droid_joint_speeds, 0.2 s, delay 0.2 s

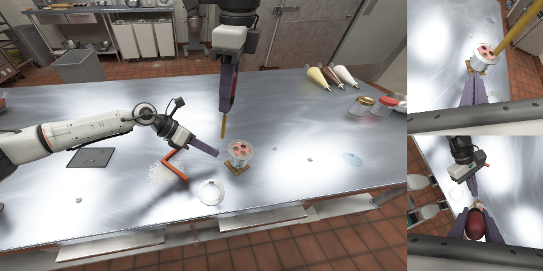R joints 121 14 -103 74 -60 95 -11, 489 -59 280, -1 0 -100, 93 -38 -1, 36. L joints 74 34 -88 89 -63 45 -17, 492 -37 75, 0 -78 -63, -80 -37 47, 2. Torso joints 288. Base. Head 0 45. Camera 151 0 499, 71 0 -71, 0 -100 0

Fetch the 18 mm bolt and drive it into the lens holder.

[-0.01, -0.04, -0.01, -0.03, 0.00, -0.02, 0.00, 0.80, -0.86, 0.03, 0.82, -0.28, 0.62, 0.27, -1.94, 1.00, 0.002, 0.000, 0.000, 0.00, 0.00, 0.00]
